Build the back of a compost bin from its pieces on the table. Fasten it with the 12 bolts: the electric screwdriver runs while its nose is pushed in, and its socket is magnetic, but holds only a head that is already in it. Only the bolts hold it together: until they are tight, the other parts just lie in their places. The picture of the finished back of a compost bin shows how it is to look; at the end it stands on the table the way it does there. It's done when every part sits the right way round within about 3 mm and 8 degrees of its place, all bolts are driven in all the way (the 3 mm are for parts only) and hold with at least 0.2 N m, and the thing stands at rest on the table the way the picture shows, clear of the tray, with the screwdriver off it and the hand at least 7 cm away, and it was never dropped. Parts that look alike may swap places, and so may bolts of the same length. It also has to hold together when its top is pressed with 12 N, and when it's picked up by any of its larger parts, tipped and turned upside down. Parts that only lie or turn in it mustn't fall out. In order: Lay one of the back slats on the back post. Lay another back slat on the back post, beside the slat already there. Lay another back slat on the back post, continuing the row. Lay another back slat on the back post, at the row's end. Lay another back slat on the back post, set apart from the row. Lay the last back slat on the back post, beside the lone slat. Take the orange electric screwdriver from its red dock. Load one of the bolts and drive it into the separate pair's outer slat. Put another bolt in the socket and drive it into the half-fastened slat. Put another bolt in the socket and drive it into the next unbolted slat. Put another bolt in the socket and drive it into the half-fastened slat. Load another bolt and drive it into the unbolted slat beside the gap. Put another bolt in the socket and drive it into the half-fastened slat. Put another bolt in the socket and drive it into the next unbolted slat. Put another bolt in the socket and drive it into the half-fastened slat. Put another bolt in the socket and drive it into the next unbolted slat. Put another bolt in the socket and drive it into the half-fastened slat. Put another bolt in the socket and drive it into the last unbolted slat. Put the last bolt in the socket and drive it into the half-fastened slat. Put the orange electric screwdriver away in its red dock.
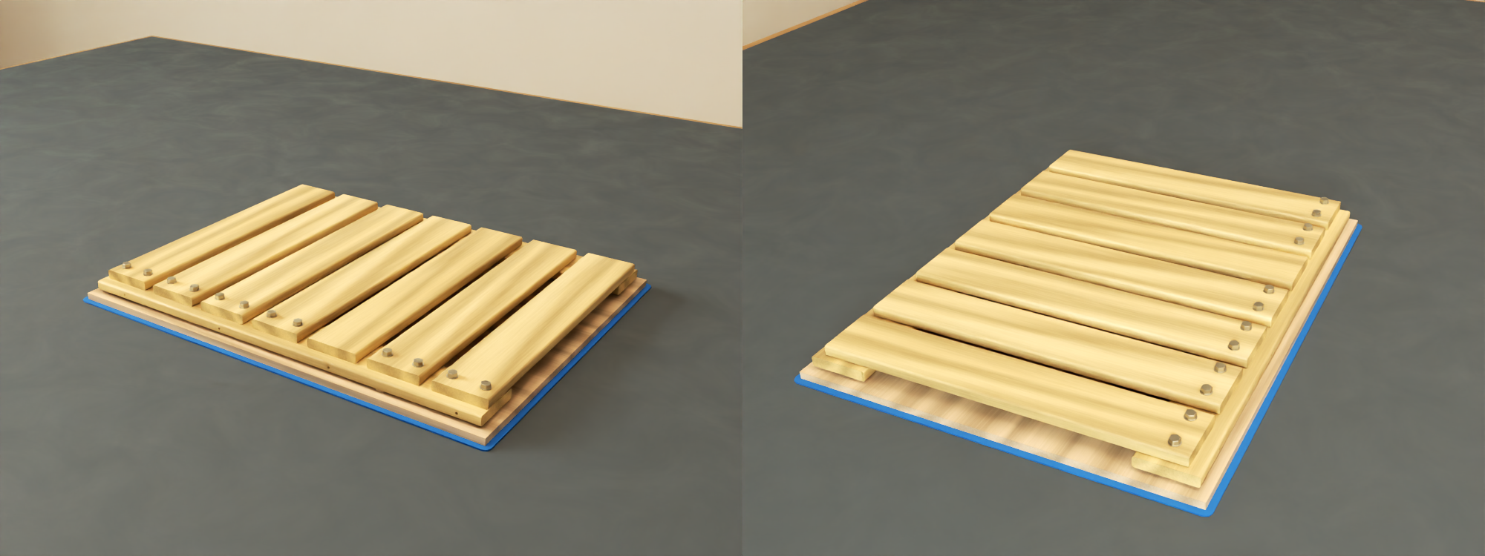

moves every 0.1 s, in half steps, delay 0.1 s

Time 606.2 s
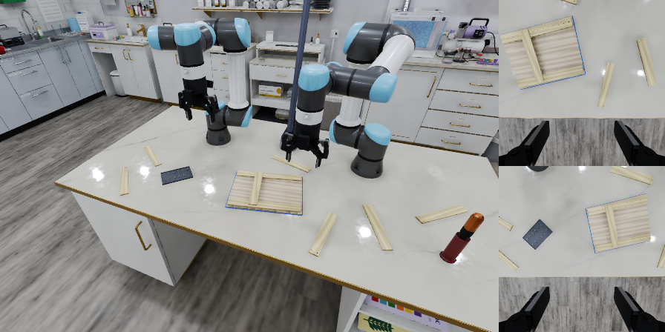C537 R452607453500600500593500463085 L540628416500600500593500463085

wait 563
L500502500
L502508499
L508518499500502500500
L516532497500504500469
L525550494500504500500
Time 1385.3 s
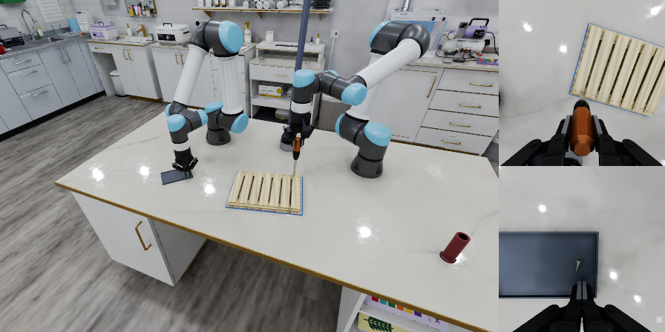C537 R416698491500600500593499538000 L546651484500600499401500486029

R502484499
R502474499502502499500 L501506502
R498504501500500500500 L500498500500500500500
hold
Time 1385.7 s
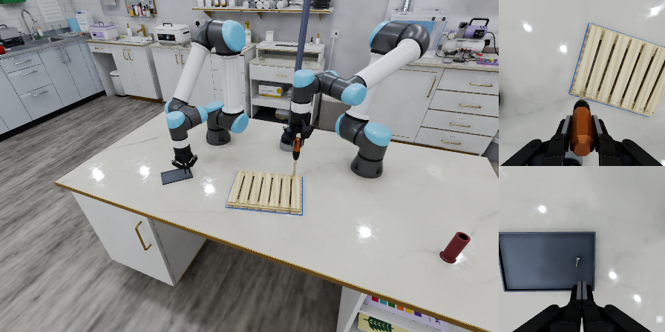C537 R416695491500600500593500538000 L546651484500600498401500486029

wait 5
L500504500
hold
hold
hold
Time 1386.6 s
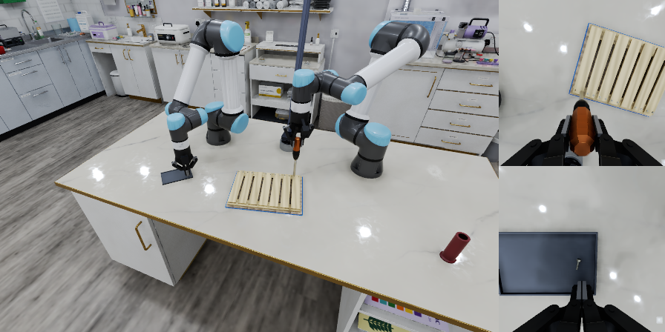C537 R416696491500600500593500538000 L546651484500600499401500486029

L503506501
hold
hold
L500506500
hold
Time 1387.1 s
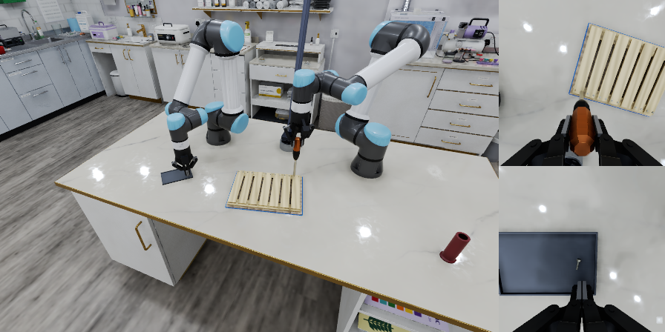C537 R416696491500600500593500538000 L546651484500600499401500486029

hold
L500506500
hold
hold
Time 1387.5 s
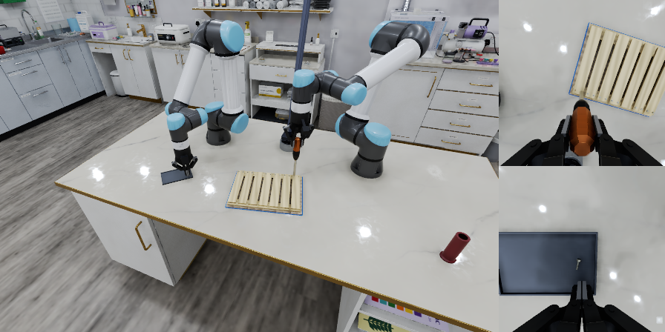C537 R416696491500600500593500538000 L546651484500600499401500486029

L500506500
hold
hold
L500506500
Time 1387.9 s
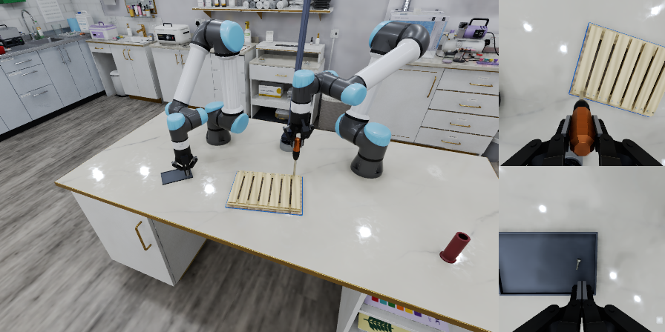C537 R416696491500600500593500538000 L546652484500600499401500486029

hold
hold
L502508499
hold
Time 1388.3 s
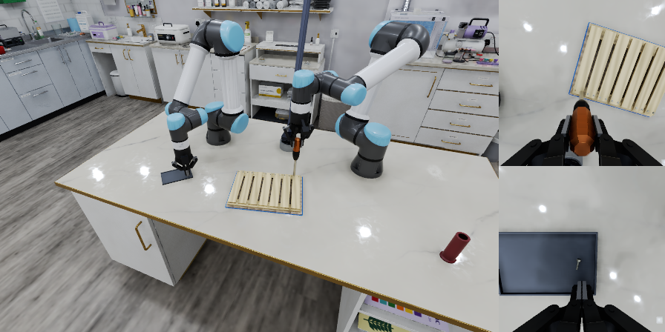C537 R416696491500600500593500538000 L546652484500600499401500486029

L500508500
hold
hold
hold
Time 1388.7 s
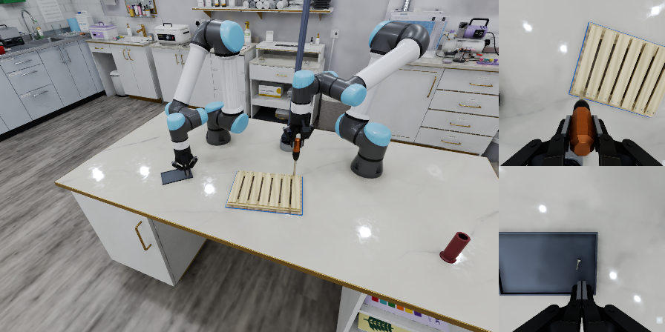C537 R416696491500600500593500538000 L546652484500600499401500486029

hold
hold
L501508502
hold
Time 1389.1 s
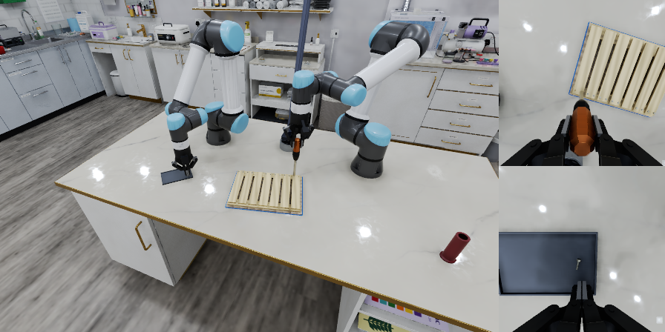C537 R416696491500600500593500538000 L546652484500600499401500486029

L500508500
hold
hold
hold
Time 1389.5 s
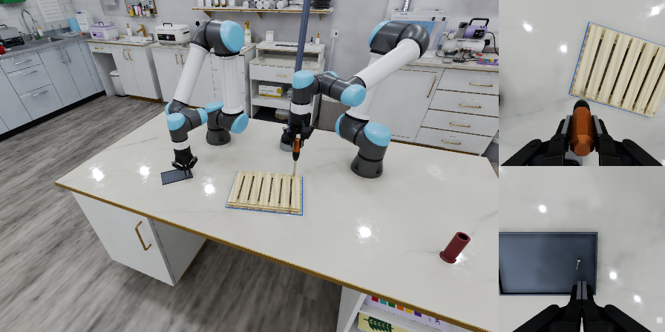C537 R416696491500600500593500538000 L546652484500600499401500486029

hold
L502508499
hold
L500508500
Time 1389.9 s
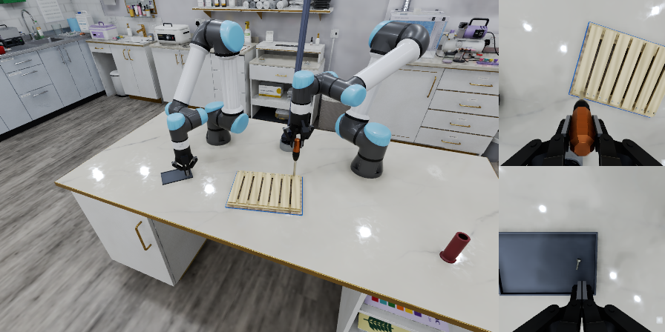C537 R416696491500600500593500538000 L546653484500600499401500486029

L500508500
hold
L500510500
hold
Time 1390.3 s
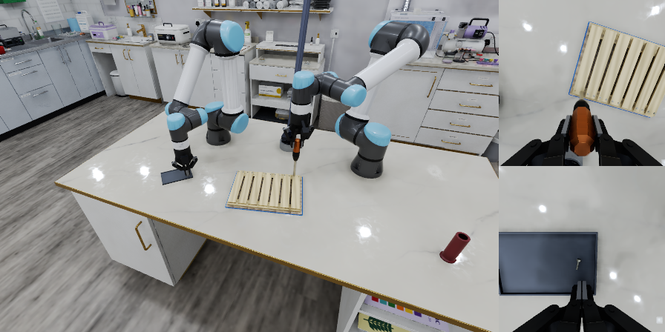C537 R416696491500600500593500538000 L546653484500600499401500486029

hold
hold
hold
L503510501
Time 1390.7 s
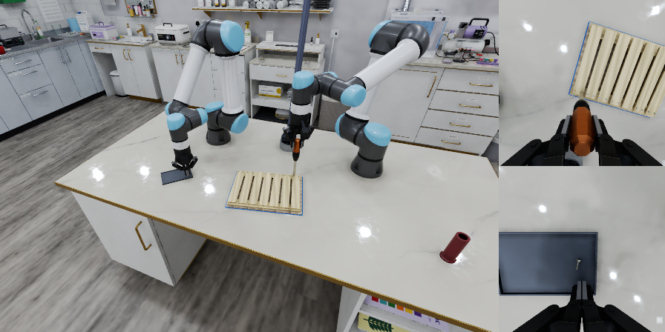C537 R416696491500600500593500538000 L546653484500600499401500486029

hold
hold
L500510500
hold
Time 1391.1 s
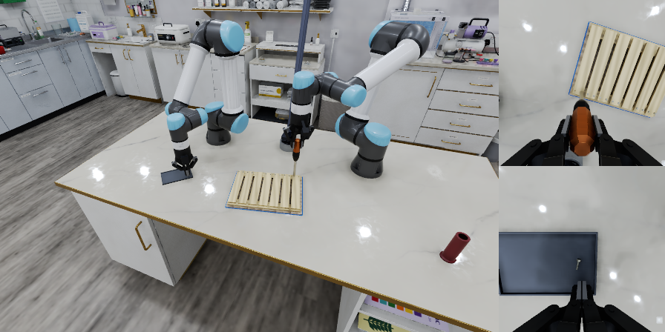C537 R416696491500600500593500538000 L546653484500600499401500486029

hold
hold
hold
hold
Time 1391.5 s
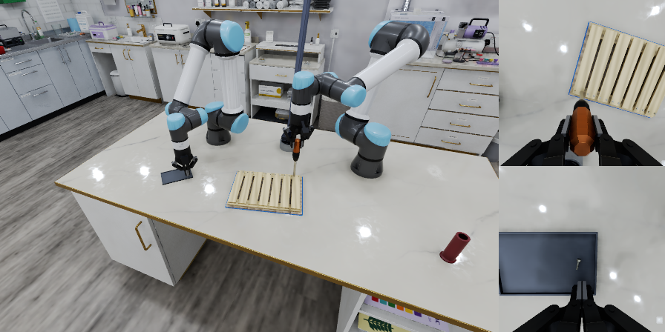C537 R416696491500600500593500538000 L546653484500600499401500486029

hold
hold
hold
hold
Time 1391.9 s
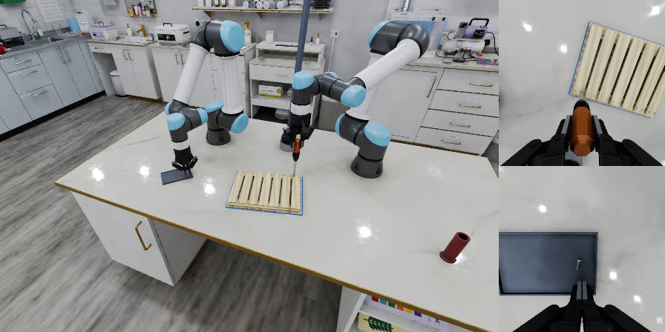C537 R416696491500600500593500538000 L546653484500600499401500486029

hold
hold
hold
hold
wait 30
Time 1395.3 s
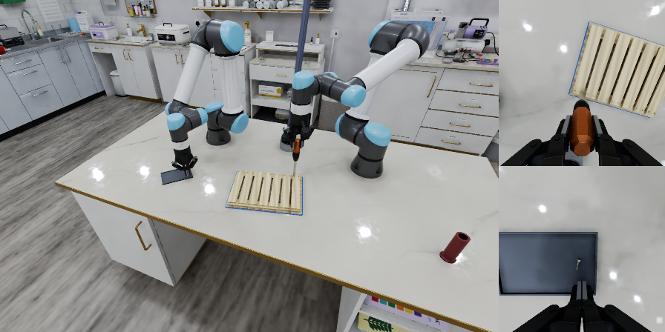C537 R416696491500600500593500538000 L546653484500600499401500486029

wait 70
R502498499
R502490499 L500502500
R499484503500504500514 L501498502
R494484508500510500510 L501498502
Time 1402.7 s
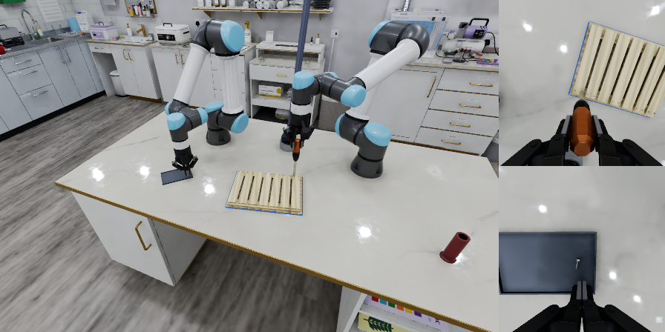C537 R416695491500600500593500537000 L546652484500600499401500486029

R488488514500518500500 L501498502
R483490520500526500500 L500498500
R484494522500528500500 L502494499
R488498516500520500500 L502488499
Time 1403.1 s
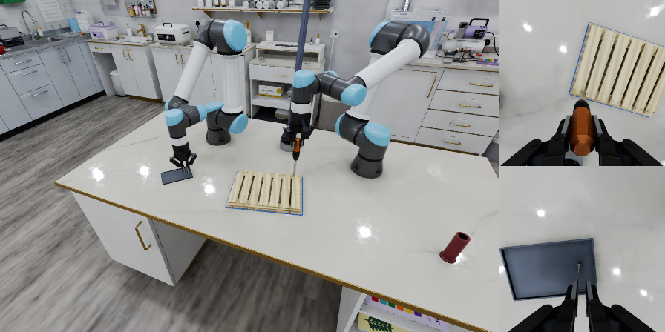C537 R414693495501600500597500522010 L546652484500600498401500486029

R492498509500510500500 L498480501
L494476502
R500500500 L485480505499500503500
L466486507498500507500
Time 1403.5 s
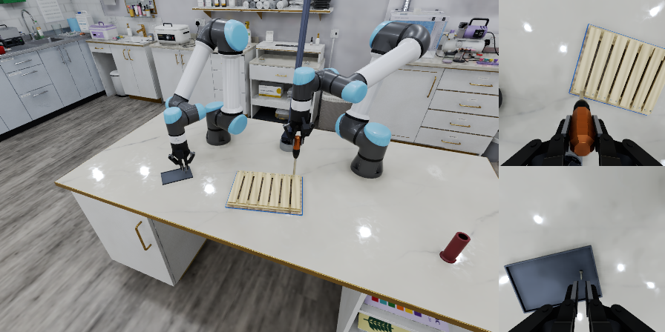C537 R412692497501600499599499516010 L545648484500600498401499486029

L449490510500500513500
L430490516499500517500
L414488519497500522500
L404486522495500525500
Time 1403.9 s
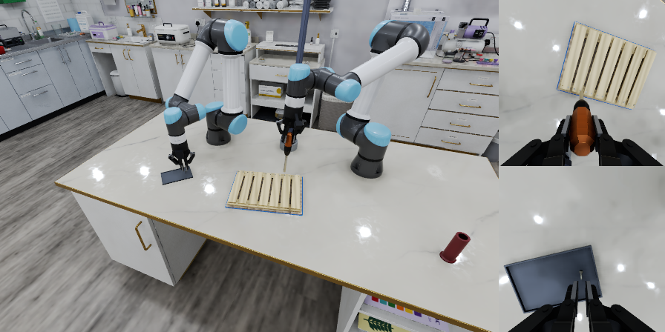C537 R412692497500600500599500516010 L532646487490599497402490486029

L400486523496500527500
L397486526496500527500
L397486526496500528500
L397484526496500528500
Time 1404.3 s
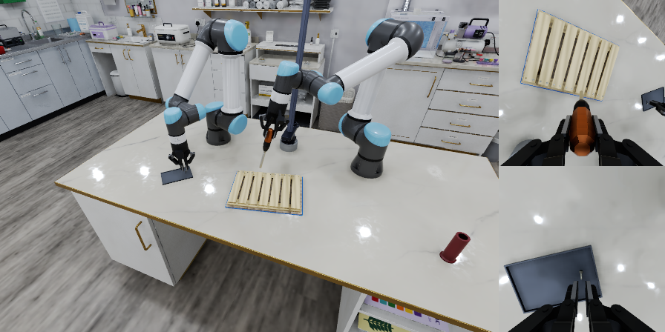C537 R412692497500600500599500516010 L510643493473596493405472486029

L399484526498500526500
L407486523497500524500
L420488519497500522500
L442492514497500518500
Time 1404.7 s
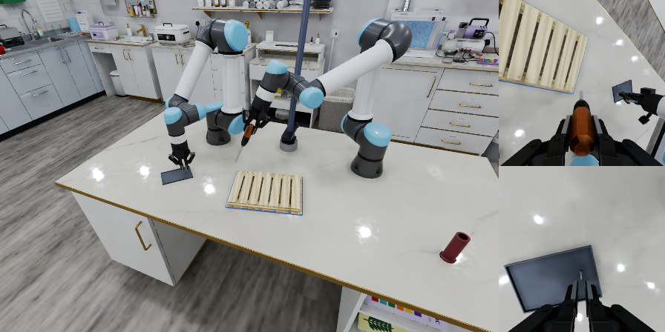C537 R412692497500600500599500516010 L489641498457590491411456487029

L463494508500500513500
L480498502
L492498501
L498498501499500503500
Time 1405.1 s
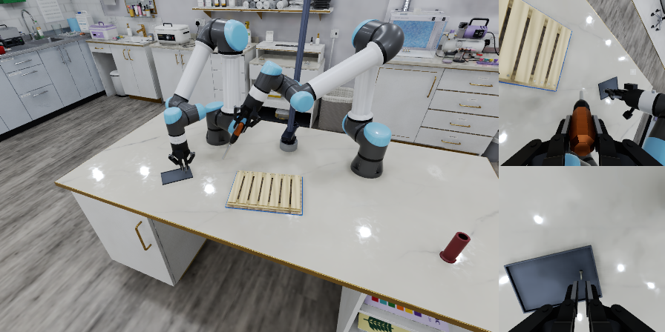C537 R412692497501600500599500516010 L482640499451587491414450487029

hold
hold
hold
hold
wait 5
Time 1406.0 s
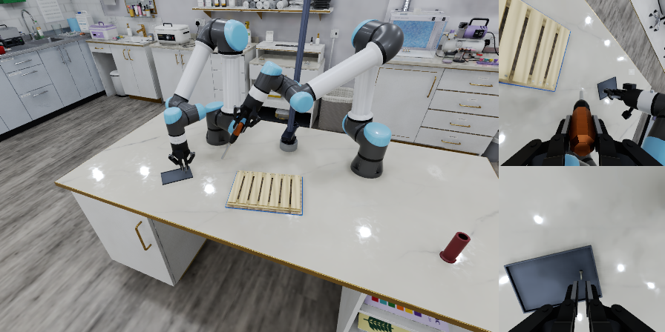C537 R412692497501600500599500516010 L482640499450586490415449487029

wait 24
R500504500
R500510500
R503514501500498500500
R503516503500496500500
R503514501500496500500
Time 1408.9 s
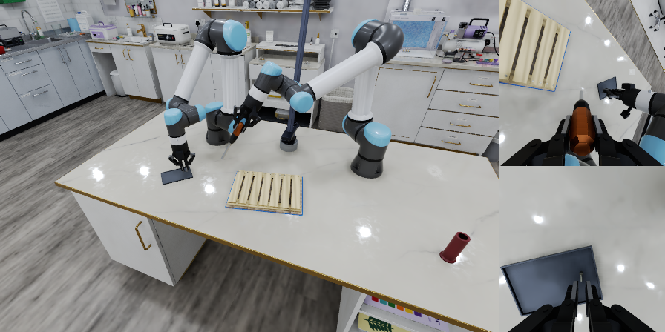C537 R413695497501600500599499517010 L482640499450586490415449487029

R501514502502496499500
R501512502
R500510500
R500506500
